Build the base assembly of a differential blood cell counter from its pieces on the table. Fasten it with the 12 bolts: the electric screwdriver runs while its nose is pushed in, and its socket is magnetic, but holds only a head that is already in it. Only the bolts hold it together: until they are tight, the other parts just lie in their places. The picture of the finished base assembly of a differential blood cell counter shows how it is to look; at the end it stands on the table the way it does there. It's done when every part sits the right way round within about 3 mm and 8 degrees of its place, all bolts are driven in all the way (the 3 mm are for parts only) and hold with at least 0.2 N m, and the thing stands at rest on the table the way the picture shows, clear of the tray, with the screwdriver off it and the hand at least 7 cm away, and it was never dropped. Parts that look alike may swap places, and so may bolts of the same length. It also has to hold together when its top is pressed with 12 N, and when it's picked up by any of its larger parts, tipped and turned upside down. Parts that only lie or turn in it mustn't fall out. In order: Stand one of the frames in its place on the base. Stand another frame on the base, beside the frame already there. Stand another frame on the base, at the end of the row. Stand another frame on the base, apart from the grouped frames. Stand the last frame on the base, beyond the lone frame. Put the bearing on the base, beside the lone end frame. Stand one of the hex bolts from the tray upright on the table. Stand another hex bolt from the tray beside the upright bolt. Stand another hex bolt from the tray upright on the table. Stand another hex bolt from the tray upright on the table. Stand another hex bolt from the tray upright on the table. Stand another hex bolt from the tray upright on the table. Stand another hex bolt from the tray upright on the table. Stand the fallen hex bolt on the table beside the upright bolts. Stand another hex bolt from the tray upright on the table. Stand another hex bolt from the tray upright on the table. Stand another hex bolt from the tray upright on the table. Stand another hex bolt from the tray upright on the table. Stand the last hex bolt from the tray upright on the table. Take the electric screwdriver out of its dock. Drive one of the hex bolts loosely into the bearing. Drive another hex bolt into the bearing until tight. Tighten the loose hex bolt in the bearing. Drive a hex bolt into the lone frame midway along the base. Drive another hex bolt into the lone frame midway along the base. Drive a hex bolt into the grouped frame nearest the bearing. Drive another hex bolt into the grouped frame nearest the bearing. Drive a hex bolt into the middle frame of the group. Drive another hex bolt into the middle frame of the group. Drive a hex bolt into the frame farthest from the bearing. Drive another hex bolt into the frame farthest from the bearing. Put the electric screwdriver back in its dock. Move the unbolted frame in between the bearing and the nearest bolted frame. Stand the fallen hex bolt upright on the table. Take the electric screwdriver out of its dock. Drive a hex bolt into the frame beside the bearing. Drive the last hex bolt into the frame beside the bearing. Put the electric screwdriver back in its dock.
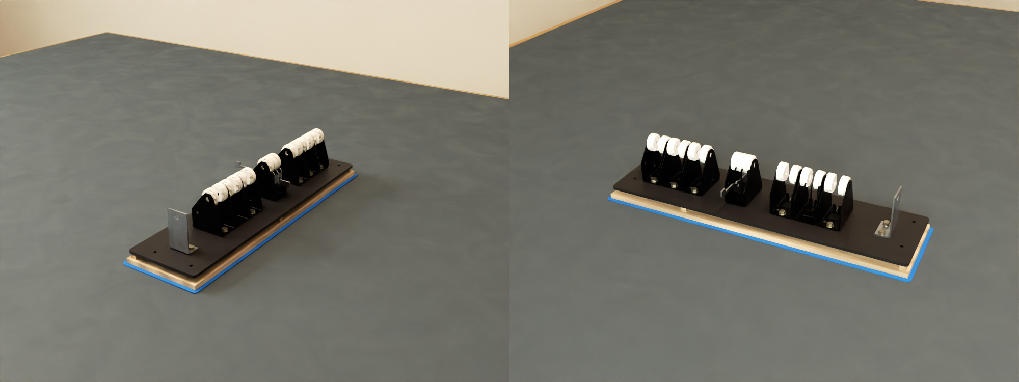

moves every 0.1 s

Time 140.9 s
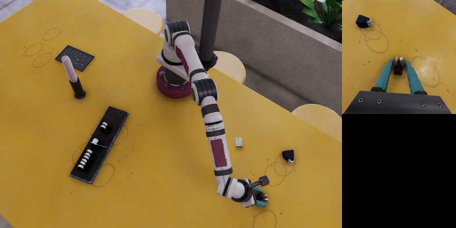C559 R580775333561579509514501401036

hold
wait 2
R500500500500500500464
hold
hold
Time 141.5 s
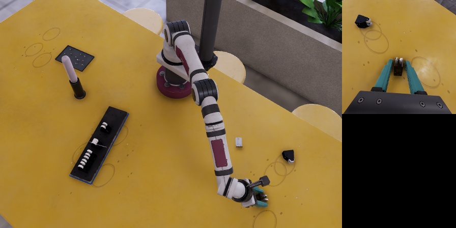C559 R580775333561579509514501401033

hold
hold
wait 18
R499498500
R498491500499499501500
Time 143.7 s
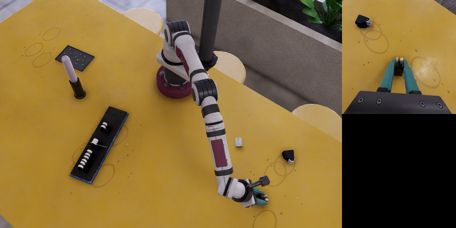C559 R580775333561579509514501401022

R494485502498497502500
R487485507496490504500
R479488511494483507500
R472492515492478509500
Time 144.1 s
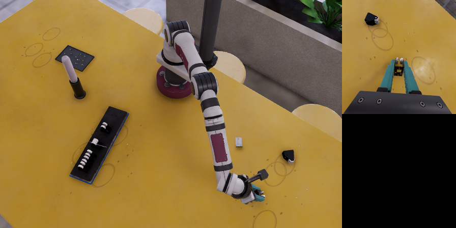C559 R575769335556582511526496404022

R467495516491475511500
R464497516492472511500
R463498516493471511500
R463498516495471510500
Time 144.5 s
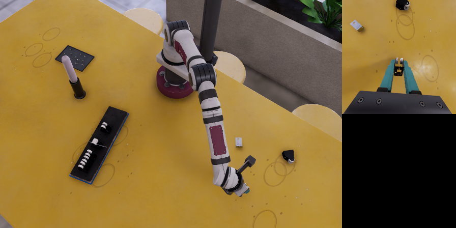C559 R561768342539591518560490421022

R462497515496471510500
R462497515497471510500
R461497515497471509500
R460498514499470508500
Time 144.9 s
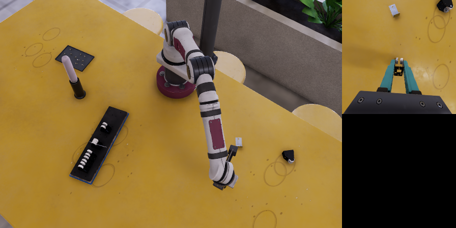C559 R546767348519595523587495451022

R459500513500470508500
R460501514501470508500
R460500514502470508500
R461500512504470508500
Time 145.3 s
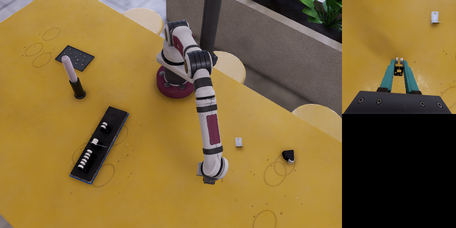C559 R530766353499596527599503490022

R461501510505470507500
R461502509505470507500
R462502509506470507500
R463503508507471507500
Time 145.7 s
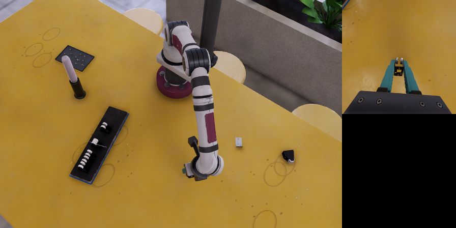C559 R514767357479593529594511532022

R463503506509471506500
R463502506510471506500
R463502507510471506500
R466503506511472506500
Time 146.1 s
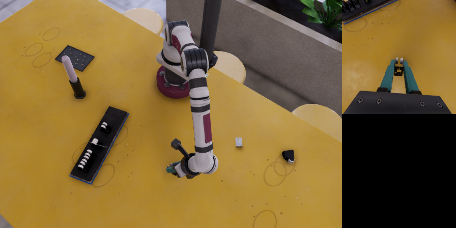C559 R499768360461588529573510567022

R469505503512473506500
R473507501512475505500
R479509500510479504500
R486512500506487503500
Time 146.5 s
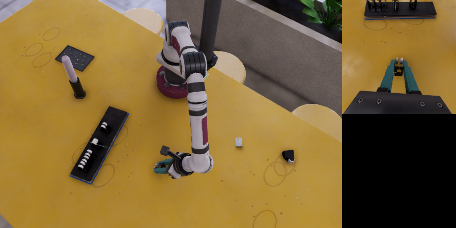C559 R488771360447580526546502589022

R493513500503493502500
R497510500
R500506500
hold
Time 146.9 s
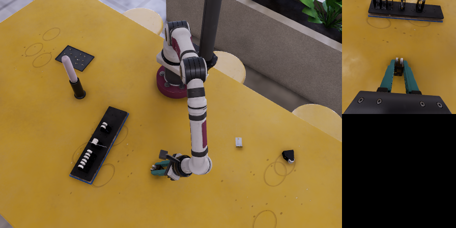C559 R486775361444579525540500591022

hold
R500500500
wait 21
R500500500500500500514
hold
hold
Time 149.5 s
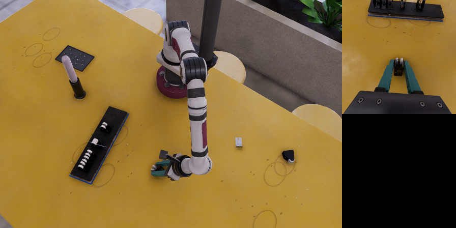C559 R486775361444579525540500591035

hold
R501497499
R504489497
R506479497500502500500
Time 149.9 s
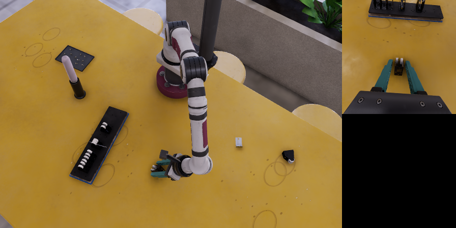C559 R487773360444579525540500591036

R505472498500505499500
R503466501500511498500
R500461506500519496500
R498460509500525495500
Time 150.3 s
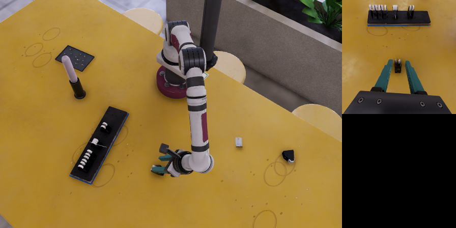C559 R489760361451581532554499584036

R497461510500529495500
R497463509501530495500
R498465509501530495500
R499468509502530496500
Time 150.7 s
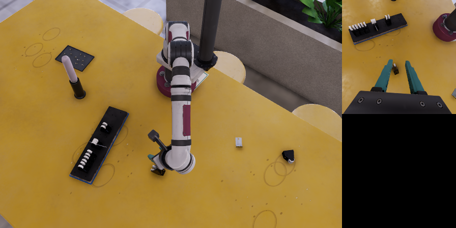C559 R488744364473584547582494557036

R499471509502530496500
R500474507502530496500
R502476505503530496500
R503479504503530496500
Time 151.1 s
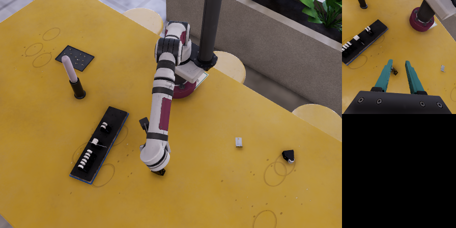C559 R488733366500584554598488518036

R503483503504530496500
R503487502504530496500
R503490501504530496500
R502493501504529496500
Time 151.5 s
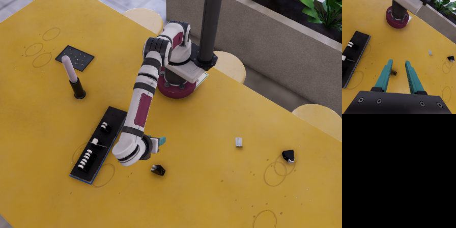C559 R490727367527581552596483476036

R502497500505529496500
R501501499505529495500
R501505498505529495500
R500509498505529495500
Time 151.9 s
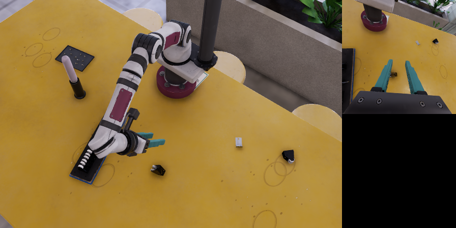C559 R490727367552575541577481439036

R500514498505528495500
R498518497505528495500
R496521496505528494500
R495524496506529494500
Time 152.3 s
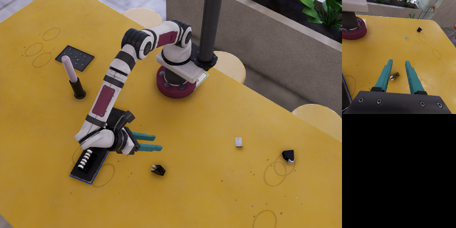C559 R489734366570567523545482413036

R494528495506528494500
R494531495506528493500
R493534494505528493500
R492538495505528492500
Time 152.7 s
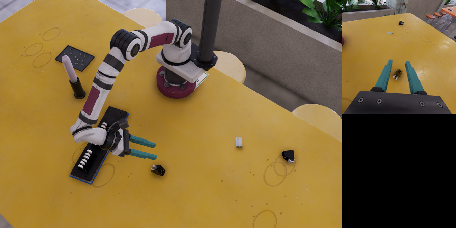C559 R487746363581558498506488401036

R490540496506528492500
R490541497506526492500
R493542498505523493500
R496537498503517495500
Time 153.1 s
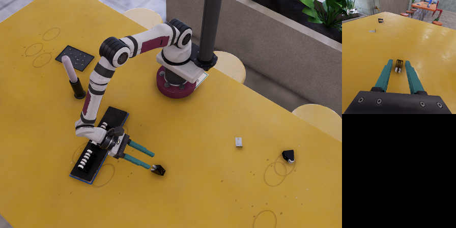C559 R484763362583549472469498405036

R499523499502510498500
R501510499
R501503500500501501500
hold
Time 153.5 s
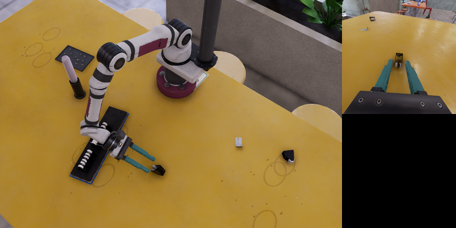C559 R483769362581548465461500408036

hold
R500500499500500500500
hold
hold
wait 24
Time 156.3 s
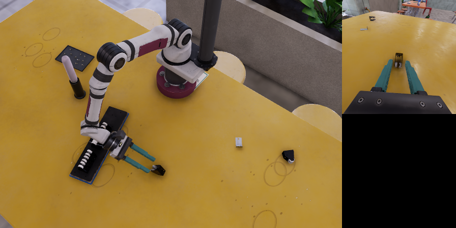C559 R483769361581548465460500408036

R502504500
R504509499
R507510498
R508508496
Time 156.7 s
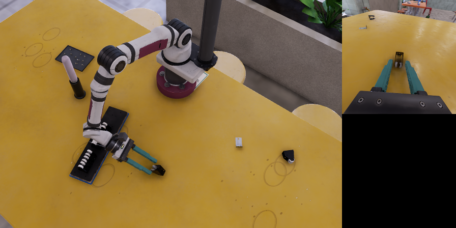C559 R485773361581548465461500408036

R509506496
R509504497
R506502499
hold
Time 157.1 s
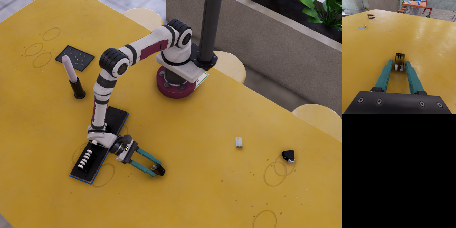C559 R488774360581548465460500408036

R500500500
R500500500500500500464
hold
hold
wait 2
